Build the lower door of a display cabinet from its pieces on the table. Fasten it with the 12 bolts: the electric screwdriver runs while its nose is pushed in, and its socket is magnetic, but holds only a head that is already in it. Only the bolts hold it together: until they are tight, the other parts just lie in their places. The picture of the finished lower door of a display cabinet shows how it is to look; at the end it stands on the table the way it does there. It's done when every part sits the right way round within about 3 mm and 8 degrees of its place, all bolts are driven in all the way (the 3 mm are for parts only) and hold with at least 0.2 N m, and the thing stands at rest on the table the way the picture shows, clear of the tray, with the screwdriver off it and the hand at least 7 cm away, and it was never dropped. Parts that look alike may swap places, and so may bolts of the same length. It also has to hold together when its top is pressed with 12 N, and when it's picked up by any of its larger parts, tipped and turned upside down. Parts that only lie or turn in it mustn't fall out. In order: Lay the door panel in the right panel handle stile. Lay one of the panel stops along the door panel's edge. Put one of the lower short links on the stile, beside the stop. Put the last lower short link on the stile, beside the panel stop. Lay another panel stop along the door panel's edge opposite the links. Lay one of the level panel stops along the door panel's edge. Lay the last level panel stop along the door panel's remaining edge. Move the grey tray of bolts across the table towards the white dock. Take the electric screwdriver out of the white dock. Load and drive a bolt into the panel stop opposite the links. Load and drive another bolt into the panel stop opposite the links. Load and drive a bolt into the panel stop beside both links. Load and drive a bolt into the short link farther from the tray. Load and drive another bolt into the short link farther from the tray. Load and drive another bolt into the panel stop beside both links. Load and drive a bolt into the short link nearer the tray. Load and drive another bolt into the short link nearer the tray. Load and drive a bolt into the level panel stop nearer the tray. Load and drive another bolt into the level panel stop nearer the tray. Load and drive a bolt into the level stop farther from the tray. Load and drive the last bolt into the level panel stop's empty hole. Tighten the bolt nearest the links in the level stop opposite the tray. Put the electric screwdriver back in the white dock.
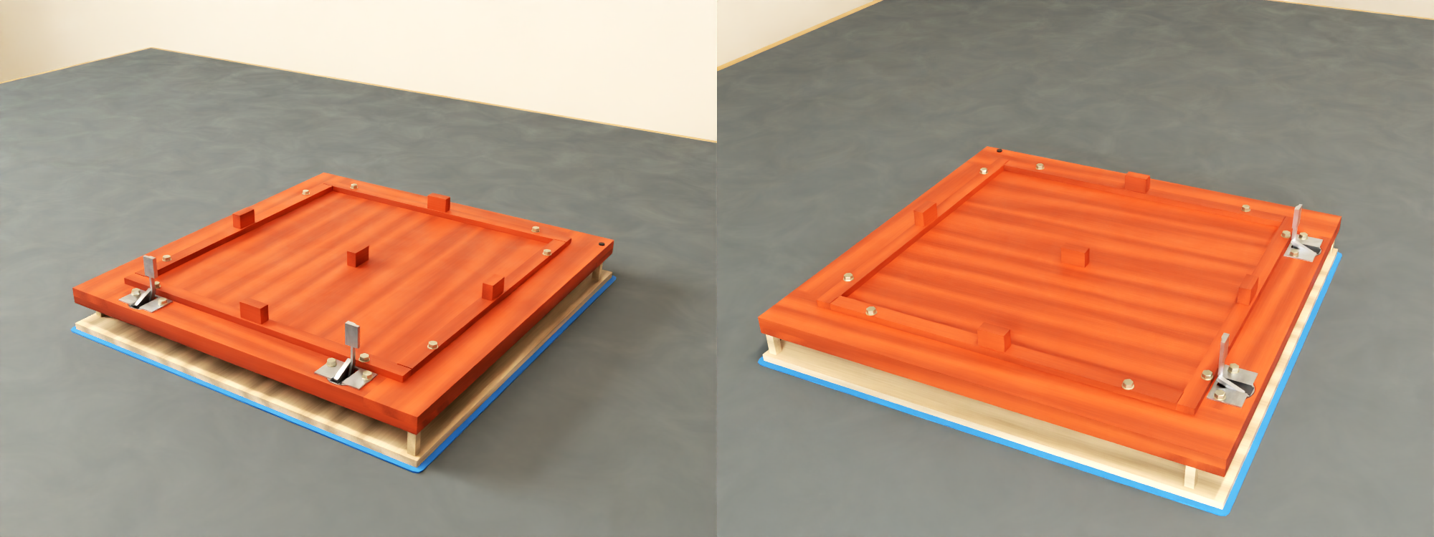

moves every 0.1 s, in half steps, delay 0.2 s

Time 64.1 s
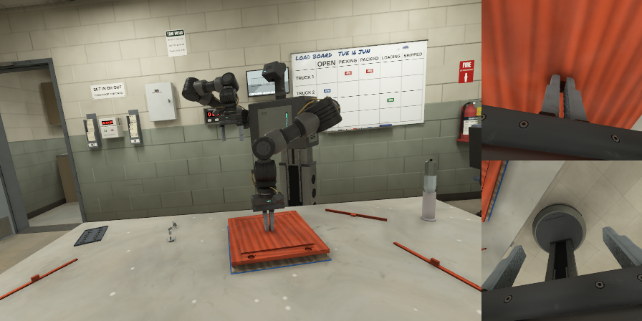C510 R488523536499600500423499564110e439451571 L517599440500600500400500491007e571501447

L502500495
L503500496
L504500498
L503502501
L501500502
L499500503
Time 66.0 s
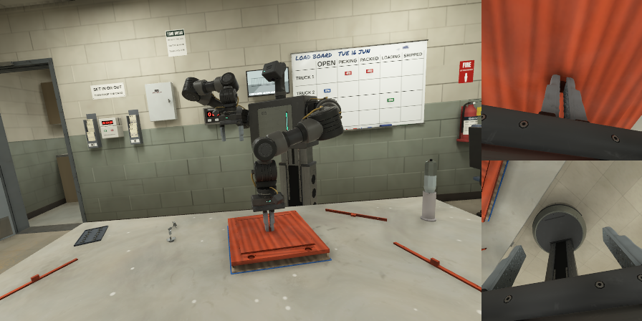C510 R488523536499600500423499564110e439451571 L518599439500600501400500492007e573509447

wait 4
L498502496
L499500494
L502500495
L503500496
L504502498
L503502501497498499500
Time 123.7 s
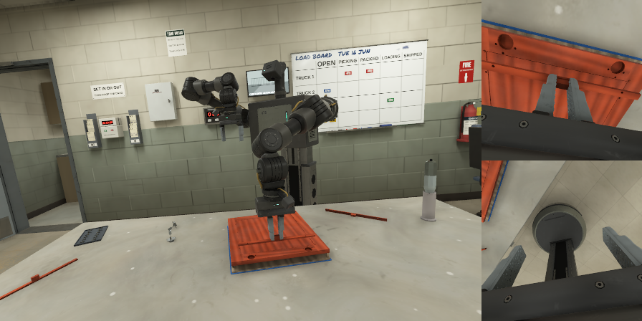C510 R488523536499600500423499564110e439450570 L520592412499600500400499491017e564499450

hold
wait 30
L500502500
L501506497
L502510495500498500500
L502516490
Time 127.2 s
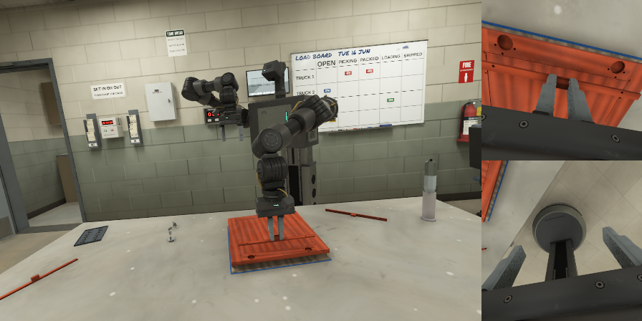C510 R488523536499600500423499564110e439450570 L520593411499600500400499492017e563500450

L504518489
L503518492
L502516495
L499512498
L498508501
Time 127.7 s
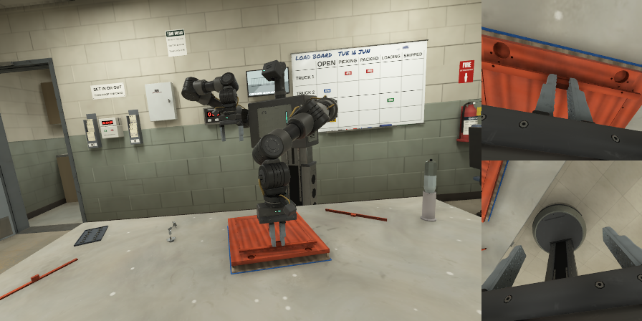C510 R488523536499600500423499564110e439450570 L520597410499600500400499491017e562503452

L498506501
L500504500
hold
hold
hold
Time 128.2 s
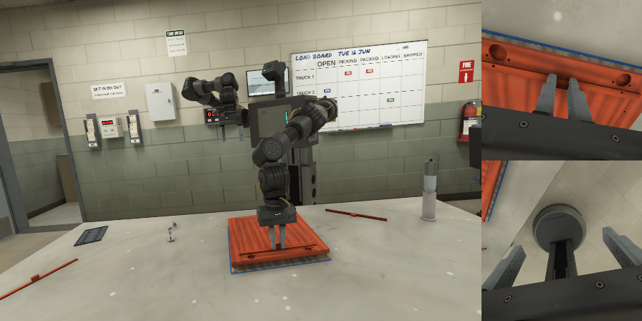C510 R488523536499600500423499564110e439450570 L520598409500600500400500491017e560505453

L500502500500500500500
hold
hold
L500500500500500500500
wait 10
L500500500500500500515
L500500500500500500511
hold
hold
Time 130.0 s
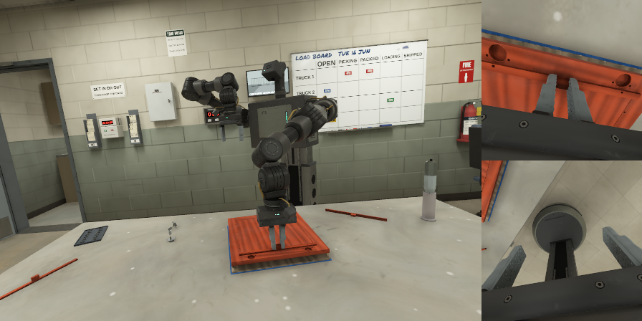C510 R488523536499600500423499564110e439450570 L520598409500600500400500491019e560505453

hold
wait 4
L500494500
L500488500
L500476500
L500466500
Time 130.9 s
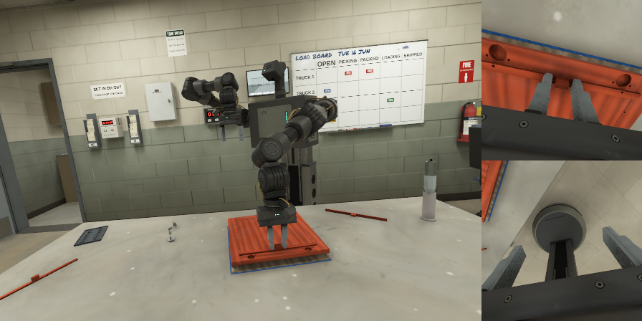C510 R488523536499600500423499564110e439450570 L520598409500600499400500491028e560504452

L498456501
L499456503
L501464502
L501478502
hold
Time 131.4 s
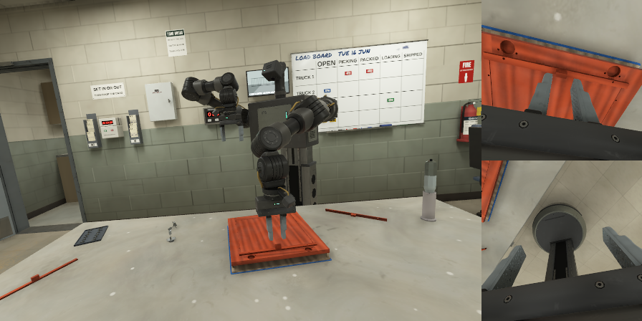C510 R488523536499600500423499564110e439450570 L520588409500600499400500491028e563497451

hold
L500500500
hold
hold
hold
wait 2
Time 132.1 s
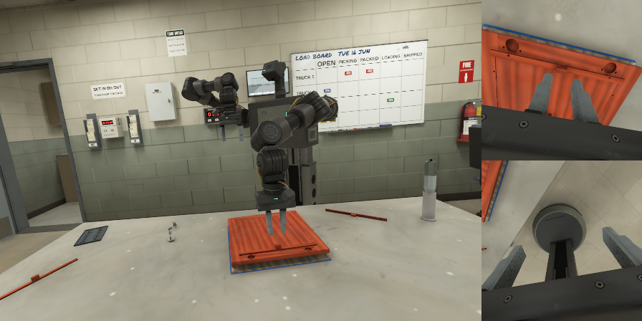C510 R488523536499600500423499564110e439450570 L520586409500600500400500491028e563496451

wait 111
R500500500500500500492
R496504497500506500500e503492505
R490508494500516500485e502484510
R478518486498532501500e504478514
R467530478497548504492e507476514
R459542469495566504500e511478510
R450552460495580503492e512486501
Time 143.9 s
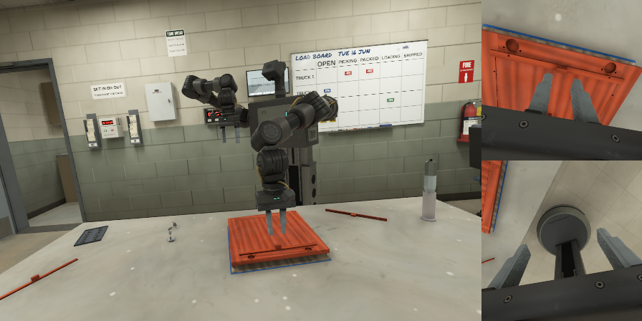C510 R484527533498600500439499579087e439446572 L520586409500600500400500491028e563496451

R443558454493590503500e502504490
R437560452492594502493
R436562453490596502500
R436562453490596502492e481554478
R437562457490594502500
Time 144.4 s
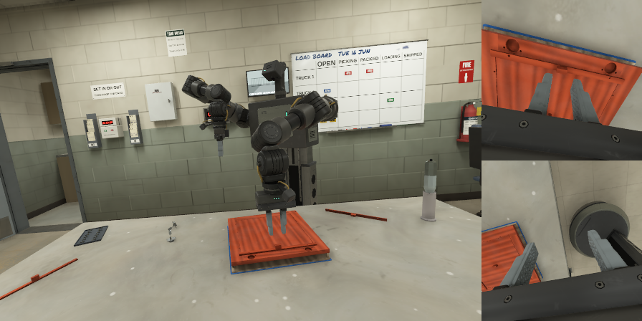C510 R469542521495600497514504599072e439451569 L520586409500600499400500491028e563496451

R439564456489596501493
R441564455487596500500
R441562455487596500492
R440560453487596500500
R439562451487596500492e498560477
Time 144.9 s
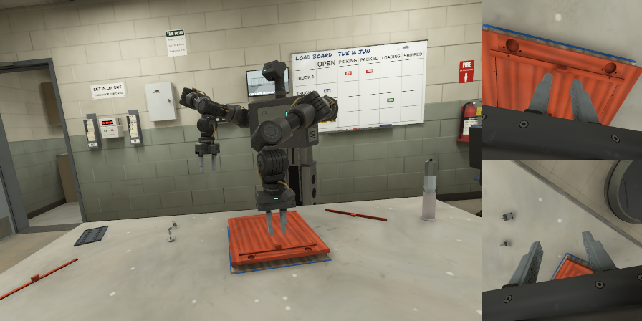C510 R455556511491599494578511561050e435463565 L520586409500600499400500491028e563496450

R439562451486594498500
R438560454484594499493
R439560456483594497500
R441562455482596495500
R445562458483588497500
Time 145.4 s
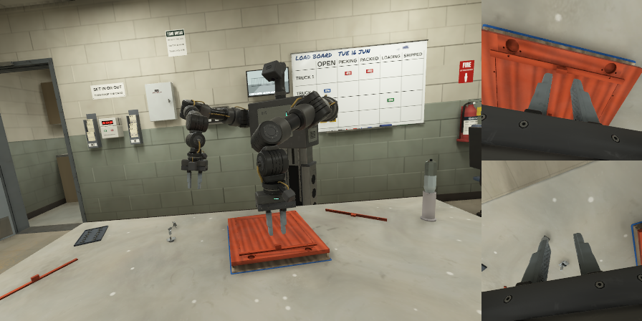C510 R438574498486599492595511472034e435483558 L520586409500600499400500491028e563496450

R452560463483578497500
R460554472486562498500
R470546479490546498500
R482534486493528499500
R495524494
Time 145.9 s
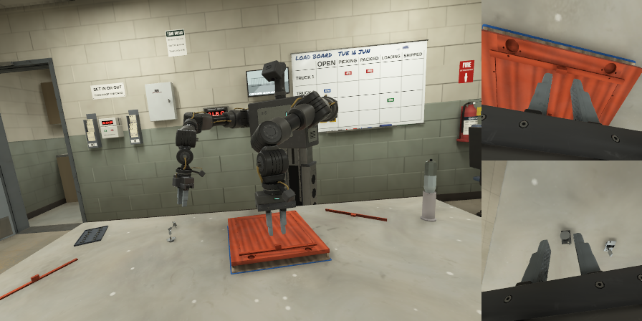C510 R426588489483598489560502420034e438498553 L520586409500600500400500491028e563496450

R499514498498504501500
hold
hold
hold
hold
hold
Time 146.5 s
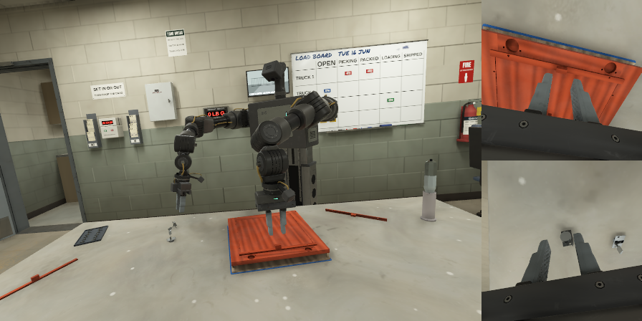C510 R425592488483598489555500416034e439501552 L520586409500600500400500491028e563496450

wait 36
R499506498
R496512495
R490522489
R486530484
R484536485
R486536489
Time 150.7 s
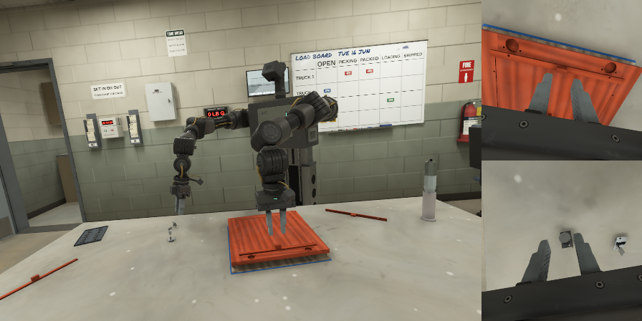C510 R423596486483598489555500417034e442504550 L520586409500600499400500491028e563496450

R490532494
R494526496
R495520498
R496516500
R497512499
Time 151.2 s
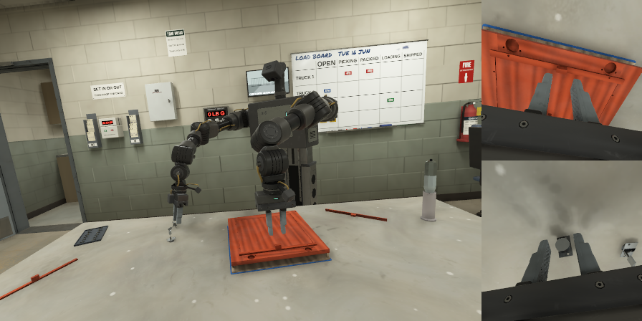C510 R420604484483598489555500417034e447511546 L520586409500600500400500491028e563496450

R501506497
hold
hold
R500500500500500500466
hold
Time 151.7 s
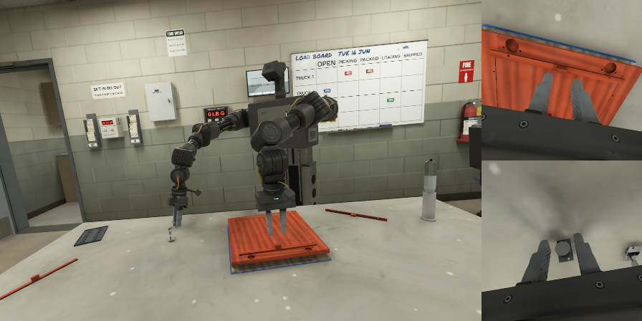C510 R420605484483598489555500416034e448512546 L520586409500600500400500491028e563496450

hold
hold
hold
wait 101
R500498500 L498496505500500500503
R500494500 L493492514500498500500
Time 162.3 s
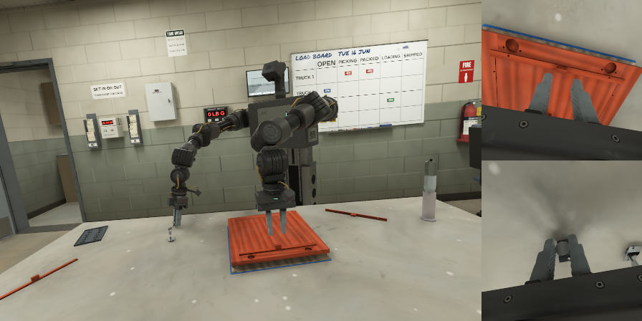C510 R420606484483598489555500416020e448513546 L520586409500600500400500491028e563496450

R500484500 L485484525500496500500
R500474500 L476474538500494500495
R503462501 L468464553500492500494
R508452503497498499500 L464460568500490500500
R512444503488490497500 L460454579500490500500
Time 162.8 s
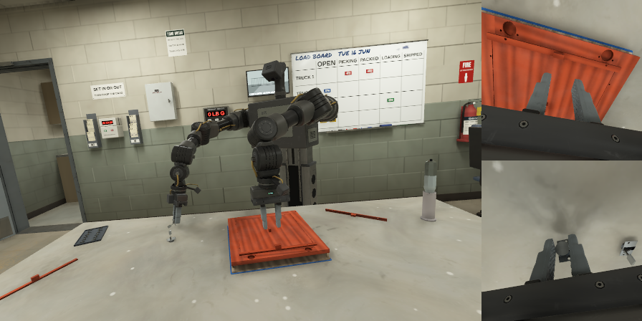C510 R420601484483598489555500417020e446509546 L515582417500600499401500487025e564492450

R521444503477480493500e424452574 L456446580500490500500e487454510
R533448504464470490500 L454444584500488500497e477446517
R546454503450460488500 L453444587502488499500e472442524
R559458503438452490500 L455448588502488499500
R566456504428448492500 L454446584502488499500e469450532
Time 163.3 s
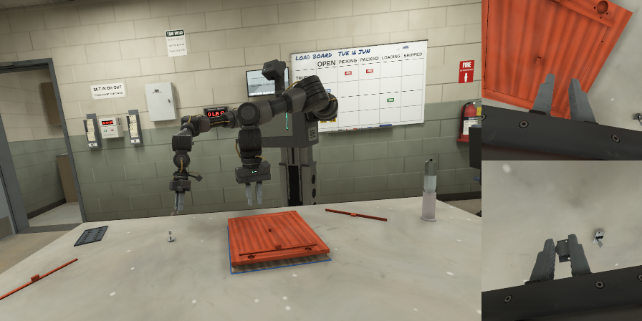C510 R426588484490594468568483428020e432500560 L505570436500600499402500478022e562483452

R570454507422448495500 L454448584500488500500
R569452509420452498500 L454450584500490500500e463454539
R567448510415458503500 L454450586501490502497e461454545
R565448511414464505500 L457450582502488499500e462450551
R565450516411468509500 L457450582502488499500
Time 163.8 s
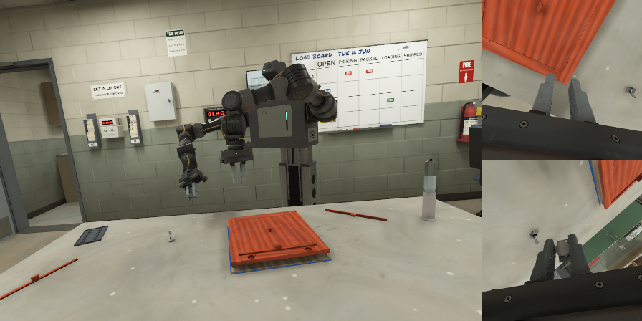C510 R444575486521551416587451492020e416515600 L492555460500600499406499467019e551468463

R561446517410474512500 L454450581500488500500e461464554
R559450523408482511500 L454454581500488500500e461466558
R561448526408488511500 L455452583503488501500e463460566
R555454527416494509500 L457454578503490501503
R548462526426496506500 L458456575500490500500e464470568
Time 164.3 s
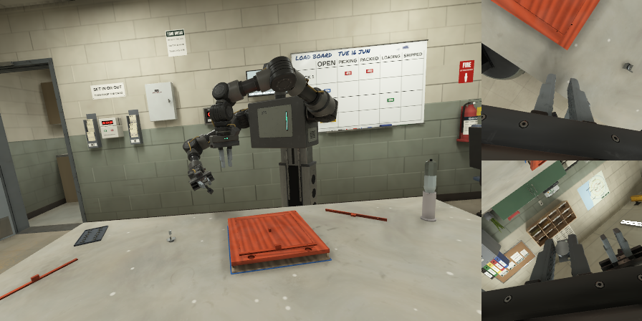C510 R460562490539483410587475543020e424540607 L480542481500600500410500457019e541458478

R537474522443498505500 L462468565500490500500
R527484516461500503500 L469488552500492500495
R517492508478500500500 L478506537
R508496503489500501500 L489518523
L495520509
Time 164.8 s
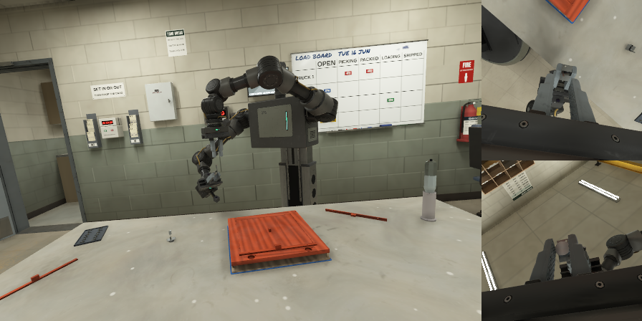C510 R468555495542448426586498550020e435554601 L471536496500600500413500451019e534454490

R502500499 L499520503
L498514501
hold
L500500500500498500500
hold
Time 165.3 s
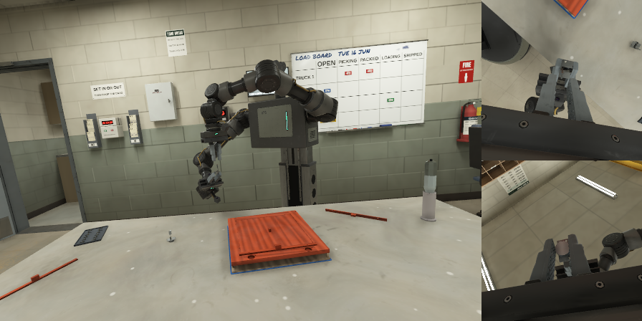C510 R469555495542446427586500550020e437556600 L470541498500600500413500450017e531458491

hold
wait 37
L500502500
L500508500
L502512499503500501500
L504514498
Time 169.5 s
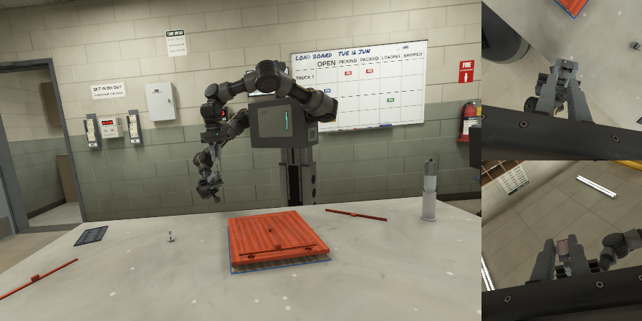C510 R469555495542446427586500550019e437556600 L470541498500600500414500450017e531458491

L504512498
L502508499
hold
hold
hold
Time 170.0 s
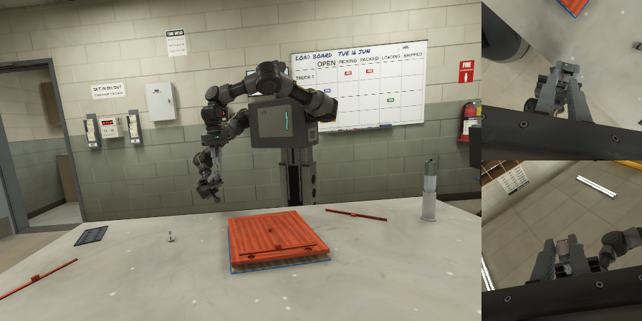C510 R469555495542446427586500550019e437556600 L470544498500600501414500450017e532460489

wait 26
L500502500
L500506500
L500512500
L500514500
L500516500502500499500
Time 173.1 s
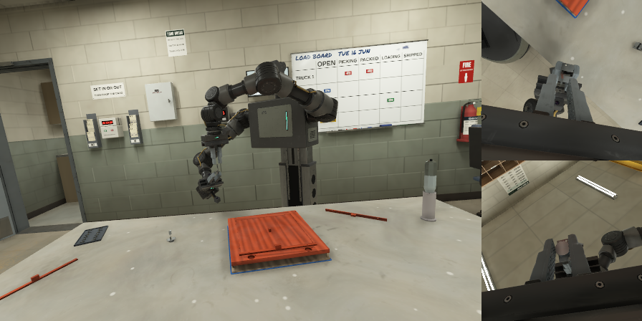C510 R469555495542446427586500550019e437556600 L470545498500600501414500450017e531460489

L500516500
L501512502
L501508502
hold
hold
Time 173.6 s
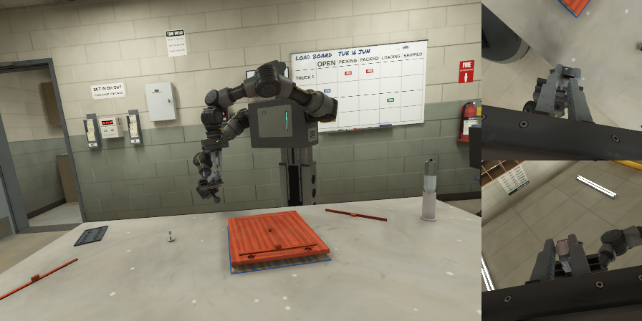C510 R469555495542446427586500550019e437556600 L470548498500600502414501450017e531463488

L500500500500500500483
hold
hold
L500498500
hold
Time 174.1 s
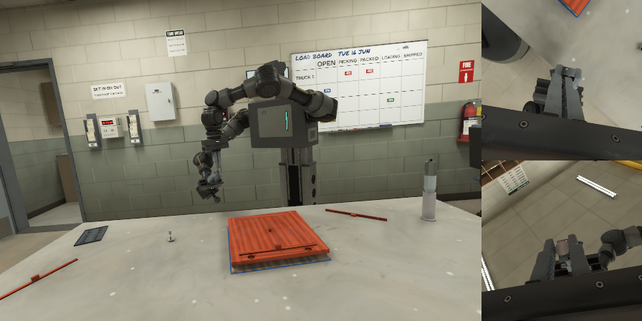C510 R469555495542446427586500550019e437556600 L470549498500600502414501450003e530463488

hold
R500500500
hold
L500500500500500500500
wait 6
R500500500500500500514
hold
hold
hold
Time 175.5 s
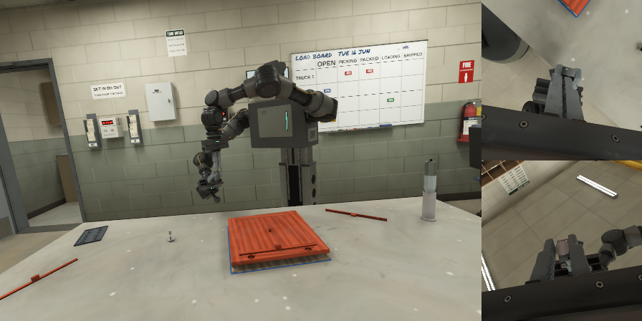C510 R469555495542446427587499550019e437556600 L470549498500600502414501449002e530463488

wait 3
R498502505
R494506512
R489516523
R484524532
R481528535
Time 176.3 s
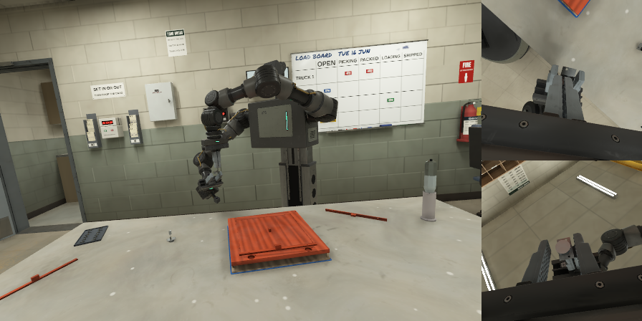C510 R468556497542446427587500550033e437557602 L470549498500600502414501449002e530463488

R482524533
R486520527
R491514518
R495508509
hold
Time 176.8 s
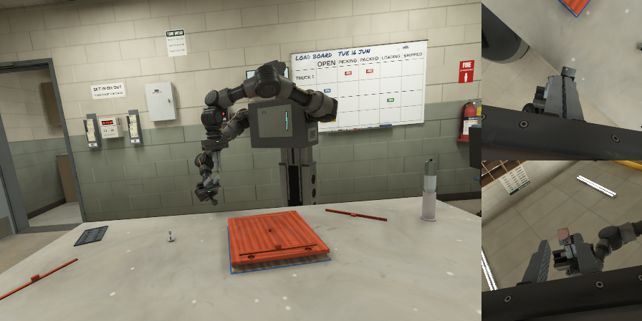C510 R464562505542446427587499550033e438559608 L470548498500600502414501449002e530463488

hold
R500498500
hold
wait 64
R499500503 L499498503 B500500496
R495500509500502500500 L494498507500502500500 B500500487
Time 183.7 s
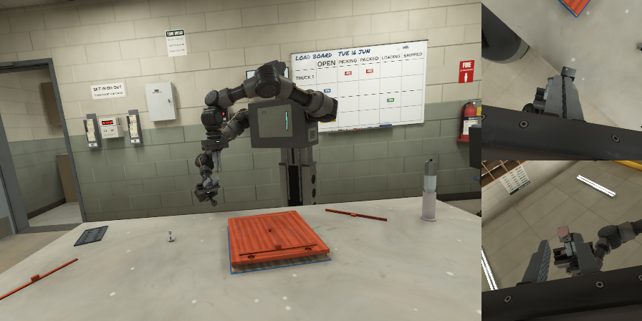C510 R463563505542446427587499550033e438559608 L470549498500600502414501449002e530463488

R485500520500506500500 L484500518500506500500 B500500476
R478500533500508500500 L475500532500508500500 B500500466
R472500540500508500500e491492528 L471500538500508500500 B500500456
R477500540500508500500 L472498540498510501500 B500500446
R479500539500510500500 L478500537498510501500 B500500439
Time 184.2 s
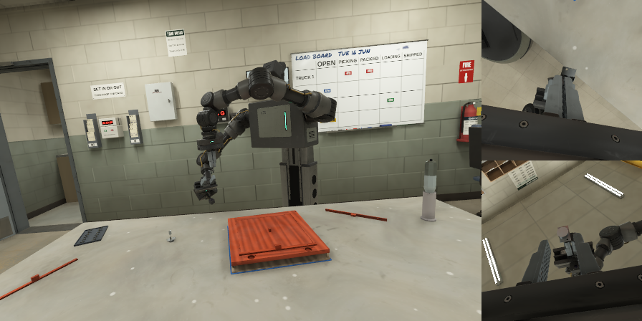C510 R456563515535446423591500541033e439559620 L462548507500600502409501458002e522464495

R486500535498508501500 L482500533500508500500 B500500433
R490498529498506501500 L487498528500506500500e483538526 B500500428
R492498526500506500500 L494500525501506502500e479568508 B500500423
R495500522500506500500 L502502514501504502500 B500500422
R498500514500504500500 L504504503498502501500 B500500420
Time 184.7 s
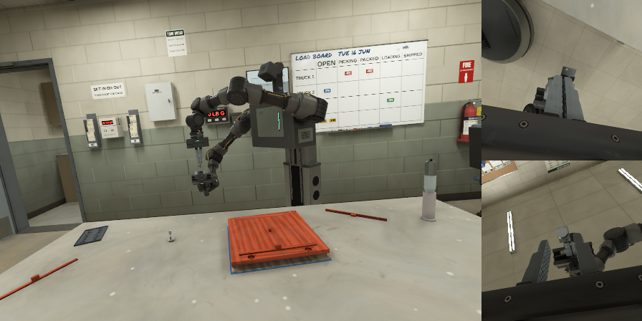C510 R439563554510446417599500512033e450557657 L442548544500600502401500488002e498467519

R502498508 B500500420
B500500422
R501500497 B500500427
R499500489500498500500 L539504428488496475500e531404496 B500500429
R499498483 L507500481499500494500e500498496 B500500436
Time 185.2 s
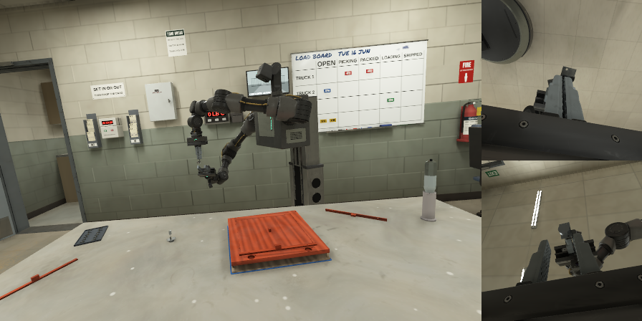C510 R434563597483446418598500480033e476556691 L435549585500600501402500519002e479473543

R499498479500496500500 L493490490501496502500e501494493 B500500444
R494500469500494500500 L489494485504492503500e498480481 B500500453
R491502462500492500500 L491498467501492502500e497464466 B500500463
R491498458500492500500 L494500459502492499500 B500500471
R490498456500490500500 L493500457502492499500e487480458 B500500482
